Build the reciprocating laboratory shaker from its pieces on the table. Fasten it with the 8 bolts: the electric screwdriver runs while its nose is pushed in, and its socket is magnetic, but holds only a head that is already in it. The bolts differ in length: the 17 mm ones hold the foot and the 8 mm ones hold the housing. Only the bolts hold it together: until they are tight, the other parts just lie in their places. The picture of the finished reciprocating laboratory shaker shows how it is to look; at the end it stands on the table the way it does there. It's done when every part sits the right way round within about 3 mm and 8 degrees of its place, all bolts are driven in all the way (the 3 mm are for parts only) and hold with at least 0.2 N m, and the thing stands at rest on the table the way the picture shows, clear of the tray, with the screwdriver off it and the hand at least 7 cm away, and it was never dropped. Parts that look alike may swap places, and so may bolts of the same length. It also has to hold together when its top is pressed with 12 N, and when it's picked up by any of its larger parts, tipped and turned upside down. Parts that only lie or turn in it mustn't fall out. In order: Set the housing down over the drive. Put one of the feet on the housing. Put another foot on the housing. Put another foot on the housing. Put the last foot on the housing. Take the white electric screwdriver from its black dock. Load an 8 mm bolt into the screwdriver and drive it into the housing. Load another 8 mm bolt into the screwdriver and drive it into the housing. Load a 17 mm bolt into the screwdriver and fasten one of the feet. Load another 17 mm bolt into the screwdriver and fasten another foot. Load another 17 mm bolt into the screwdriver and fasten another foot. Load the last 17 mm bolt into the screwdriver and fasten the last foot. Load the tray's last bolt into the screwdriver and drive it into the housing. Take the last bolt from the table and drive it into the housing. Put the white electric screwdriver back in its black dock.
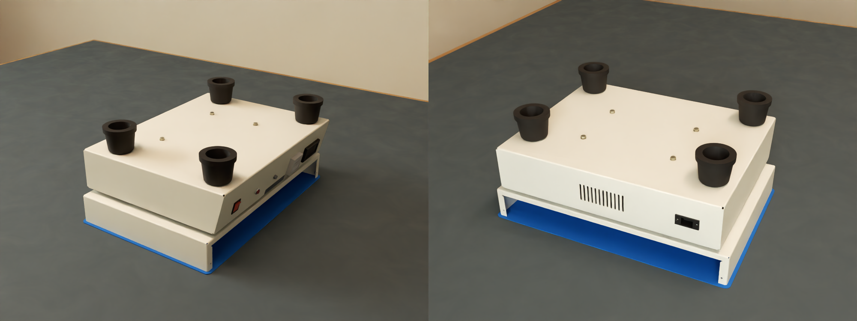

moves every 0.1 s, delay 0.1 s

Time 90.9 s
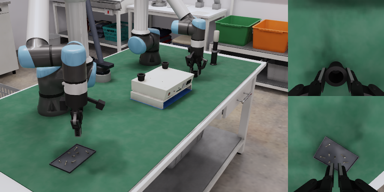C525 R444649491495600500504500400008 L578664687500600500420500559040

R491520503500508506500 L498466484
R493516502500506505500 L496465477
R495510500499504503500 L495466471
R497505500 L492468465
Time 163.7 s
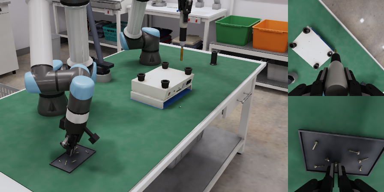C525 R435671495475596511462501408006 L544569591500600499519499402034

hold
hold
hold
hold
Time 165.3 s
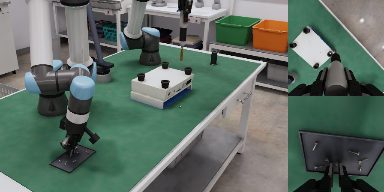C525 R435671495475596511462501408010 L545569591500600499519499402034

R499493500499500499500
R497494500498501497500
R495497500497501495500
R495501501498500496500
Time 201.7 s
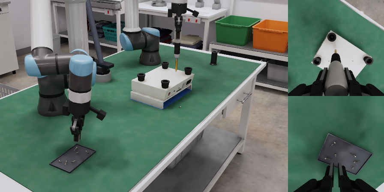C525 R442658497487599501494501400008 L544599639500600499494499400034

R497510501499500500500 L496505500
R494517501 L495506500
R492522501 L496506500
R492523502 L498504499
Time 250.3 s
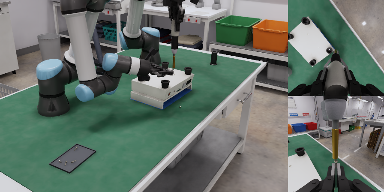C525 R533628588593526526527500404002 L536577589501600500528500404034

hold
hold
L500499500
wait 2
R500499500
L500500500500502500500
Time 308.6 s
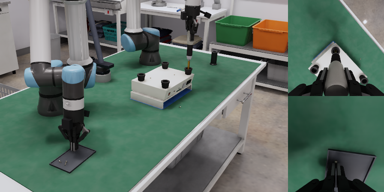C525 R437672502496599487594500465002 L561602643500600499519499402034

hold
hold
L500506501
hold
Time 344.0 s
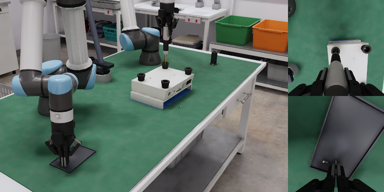C525 R433672480499599486599500490002 L531602664501600499577499436034

L500506500
hold
hold
L499506501
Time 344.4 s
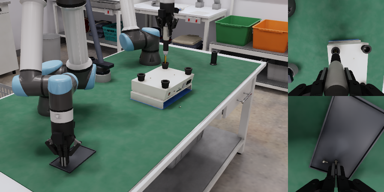C525 R433672480499599486599500490002 L531602664501600499577498436034

hold
hold
L500507500
hold
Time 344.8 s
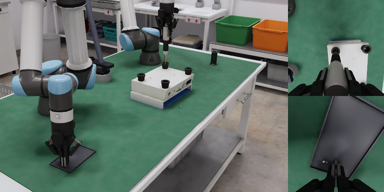C525 R433672480499599486599500490002 L531602664501600499577498436034

hold
L500506501
hold
hold
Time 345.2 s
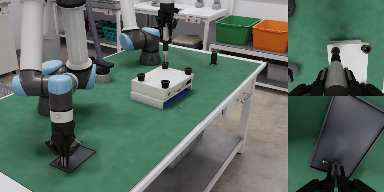C525 R433672480499599486599500490002 L531602664501600499577498436034

L499506500
L499507500
hold
hold
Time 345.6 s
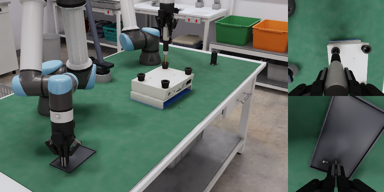C525 R433672480499599486599500490002 L531603664501600499577498436034

L500506501
hold
L499506501
hold
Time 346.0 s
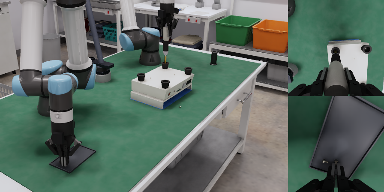C525 R433672480499599486599500490002 L531603664501600499577498436034

L499507501501500501500
hold
hold
L500506501
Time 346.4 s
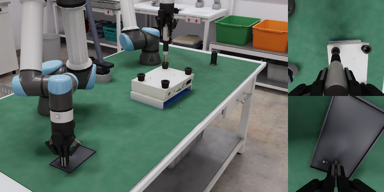C525 R433672480499599486599500490002 L531603664502600499577498436034

hold
hold
L499506500
L499507500501500500500
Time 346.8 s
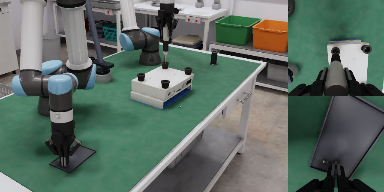C525 R433672480499599486599500490002 L531603664501600499577498436034

hold
L500506501
hold
hold
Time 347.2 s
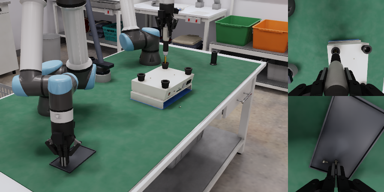C525 R433672480499599486599500490002 L531603664502600499577498436034

hold
hold
L500506501
hold
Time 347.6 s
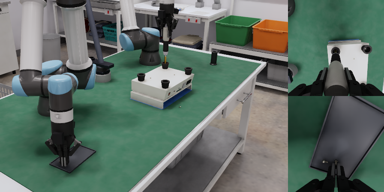C525 R433672480499599486599500490002 L531603664501600499577498436034

hold
L499506500
hold
hold
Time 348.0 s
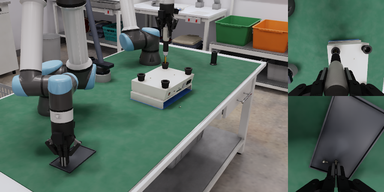C525 R433672480499599486599500490002 L531603664502600499577498436034

L500506501500500501500
hold
hold
hold
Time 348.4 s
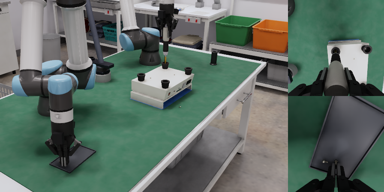C525 R433672480499599486599500490002 L531603665502600499577498436034

hold
hold
L500506500
hold
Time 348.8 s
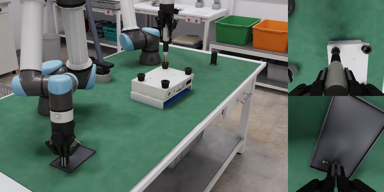C525 R433672480499599486599500490002 L531603664502600499577498436034

hold
hold
hold
L499507500501500500500
hold
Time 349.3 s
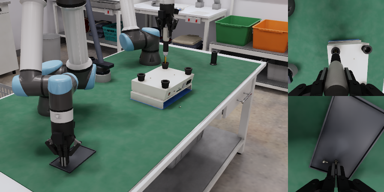C525 R433672480499599486599500490002 L531603664501600499577498436034

L500506501
hold
hold
hold
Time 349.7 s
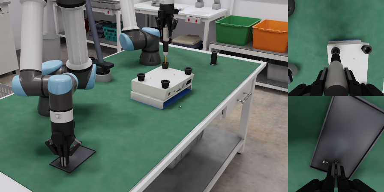C525 R433672480499599486599500490002 L531603664501600499577498436034

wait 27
R500500500 L500505501
R500496500 L500503501
R501489500 L499497500
R504483501501501499500 L499489500
R513480505503503496500 L500481498
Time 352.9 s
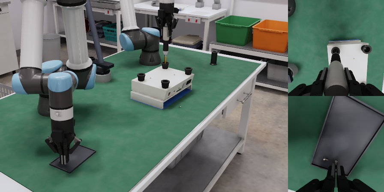C525 R434669480499599486599500489002 L531602664502600499577498436034

R523480510504504494500 L501473494
R533483515505506492500 L502473485500502500500
R541487518507507489500 L504476476500504500500
R546489520508508487500 L507483465500506501500
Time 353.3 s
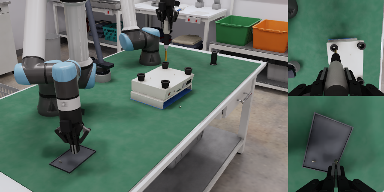C525 R445661485507599492598491481002 L532592660502600500576498435034

R548490520508509487500 L508489456500507501500
R549490521509509487500 L508491452500508500500
R549490522510508487500 L508490452499509500500
R549489523510508487500 L508490451499508500500
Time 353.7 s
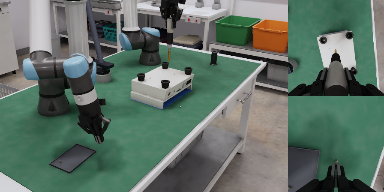C525 R466656494524597502592478467002 L535587641501600500568499427034

R548488524511508488500 L507491450500508501500
R548488524511508488500 L508490450500509500500
R548489524512508488500 L509489450499509500500
R546489523512508488500 L508487452499508500500
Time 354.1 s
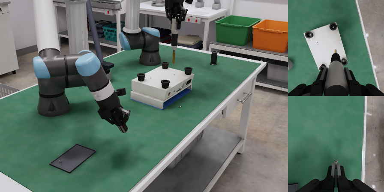C525 R487651505540591512582470451002 L539582619501600500557500418034

R544489524512508488500 L508486454499508501500
R540489528512507488500 L505487458500507501500
R534488533512507488500 L501488463500506500500
R527487540513507489500 L497492470500505500500
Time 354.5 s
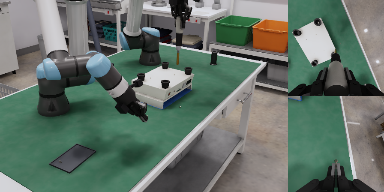C525 R505646516556580522571468437002 L542577599500600500548500412034

R520486545513506489500 L495497479499503500500
R516485548514506489500 L494501488
R514486550514505490500 L494501495
R514486551514505490500 L496501498
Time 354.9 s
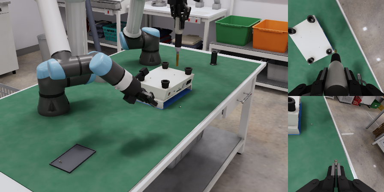C525 R514640536569566530559472424002 L540576591501600500544499410034

R515486550515505490500 L499500500
R515486550515504491500
R515488550515503491500
R515488550516503490500
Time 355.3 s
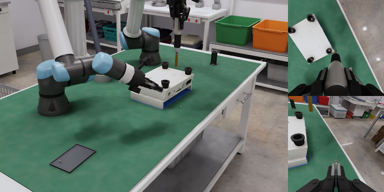C525 R520633558579550536550482415002 L539576591501600499544499410034

R515488549516502490500
R515490546514501491500
R516492541512501492500
R516496533510500493500
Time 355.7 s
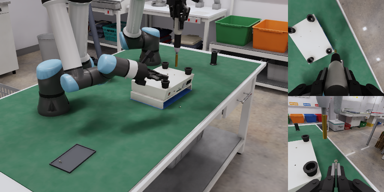C525 R527629578585534540544495411002 L539576591501600499544499410034

R514499523507500495500
R511501513
R508502507 L500499500
hold
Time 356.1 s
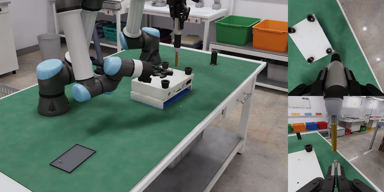C525 R532628587587526542544500410002 L539576591501600499544499410034

R501501500
R500500500
hold
hold
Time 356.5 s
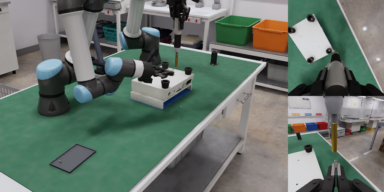C525 R533628588587526542544500410002 L539576591501600499544499410034

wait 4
L499499499
L496500498
L494502496
L493503494
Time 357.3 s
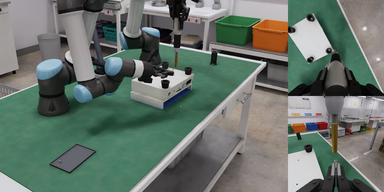C525 R533628588587526542544500410002 L538576591501600499544499410034

L494504495
L496503498
L498502499
L499501500
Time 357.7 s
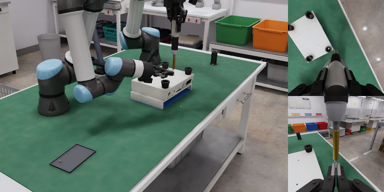C525 R533628588587526542544500410002 L536578589501600500545499410034

L500501500
L500501500
R500499500
hold
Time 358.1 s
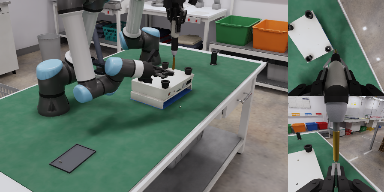C525 R533629588587526542544500410002 L536579589501600499544499410034

hold
L500501500500501500500
L500501500500505500500
L501500500500508500500
L501500500500509500500
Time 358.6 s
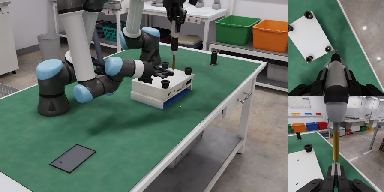C525 R533629588587526542544500410002 L536579589501600499541499409034

L500501501500509500500
L499501502501510500500
L498500502501510500500
L498500500501509500500
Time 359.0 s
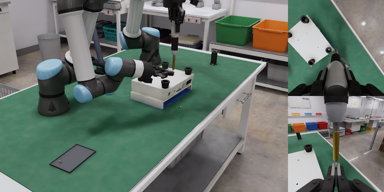C525 R533629588587526542544500410001 L536579589500600499528499404034

L498500499500509500500
L499500498500510500500
L500500497500510501500
L502500497500510501500
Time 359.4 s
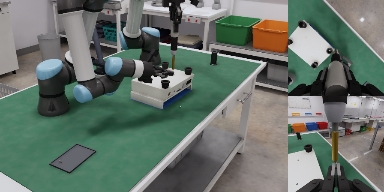C525 R533628588587526542544500410001 L535578589501600499514499401034

L503500499500509500500
L503500501500509500500
L503500502500510500500
L501499503500510499500
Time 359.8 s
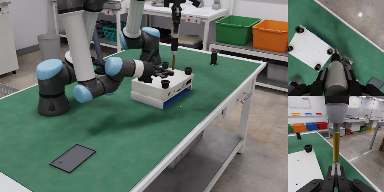C525 R533629588587526542544500410001 L536579588499600500499500400034

L499499503500509498500
L497500503501509498500
L497500501501508499500
L499500499501501500500
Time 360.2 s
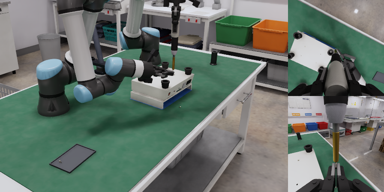C525 R533628588587526542544500410001 L536579589500600498484498401034

L501501498501490500500
L501501499501474500500
L501500500500461500500
L500499500500456500500
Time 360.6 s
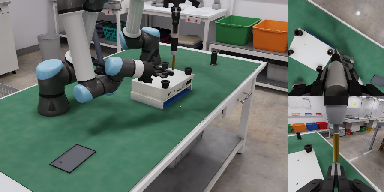C525 R533628588587526542544500410001 L536579589500600499501499400034

L500500500500455500500
L500500500500455500500
L500500501500455500500
L500501500500471500500
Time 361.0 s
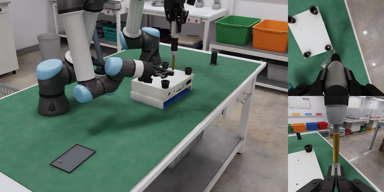C525 R533628588587526542544500410001 L536579589500600499564499423034

L500501500500493500500
L500501500501504500500
L500501500501504500500
L500501500500502500500
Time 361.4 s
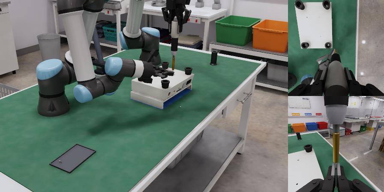C525 R533629588587526542544500410001 L536579589501600499579499439034

hold
hold
L500501500
hold
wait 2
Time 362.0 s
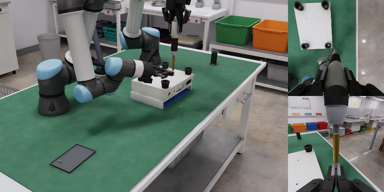C525 R533629588587526542544500410001 L536579589500600499578499438034

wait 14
R500499500500500499514
hold
hold
hold
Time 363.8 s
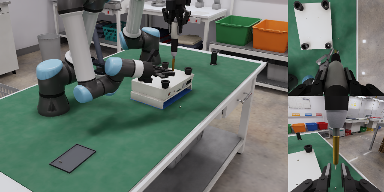C525 R533628588587525542544499410020 L536580589500600500578500438034

hold
hold
R497500498
R492498496
R486497492502500502500
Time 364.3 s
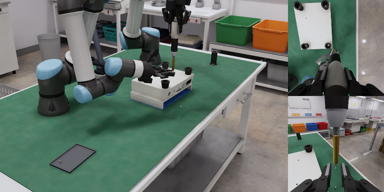C525 R533628587587525542544499410020 L536580589500600499578499438034

R481496488503501504500 L500498501
R479498483507503507489 L498496502500501500500
R480502477512505511500 L494494505500502499500
R480505472517508516500 L487495511500504499500
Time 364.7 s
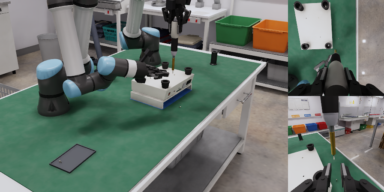C525 R525627582587527542542507409009 L535579589500600499578499437034

R481507470520510520500 L479498519500507500500
R481509469521512522500 L472501526500509500500
R480509467522514523500 L466504531500511500500
R479509467521515523500 L462507532500513500500
